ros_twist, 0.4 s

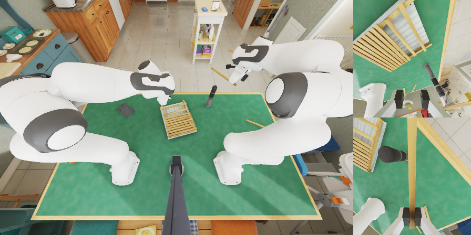R 543 -407 1059, -7 19 -98, 69 -70 -19, 7. L 445 42 1035, 11 -41 -90, 94 -25 23, 27. Head 0 60. Camera -93 0 1656, 50 0 -87, 0 -100 0

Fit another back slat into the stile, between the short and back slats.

right_twist: {linear: {x: 0.028, y: 0.198, z: -0.002}, angular: {x: 0.24, y: -0.20, z: 0.97}}
right_gripper: {position: 0.000}
left_twist: {linear: {x: 0.017, y: 0.031, z: 0.052}, angular: {x: -0.27, y: 0.41, z: 0.89}}
left_gripper: {position: 0.027}
head: {pan: 0.00, tilt: 0.00}
